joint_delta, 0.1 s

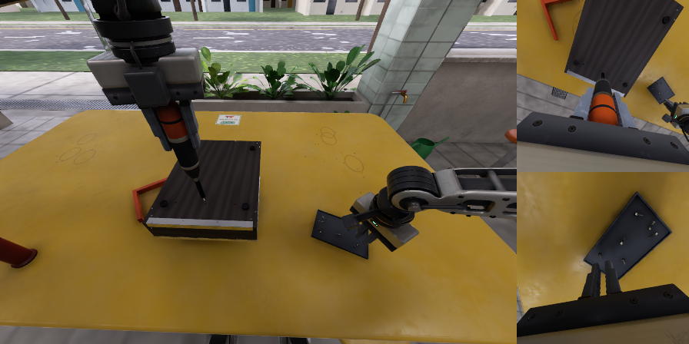R joints 99 67 -124 131 -109 71 -50, 315 -270 47, 4 -7 -100, 89 45 0, 10. L joints 115 40 -86 112 -64 100 -95, 359 127 315, 1 -1 -100, 17 -99 1, 34. Torso joints 365. Base. Head 0 45. Camera 121 0 480, 71 0 -71, 0 -100 0

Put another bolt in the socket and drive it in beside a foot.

R493496499504480510510500 L501500501499502502500490 B500500500 E501500
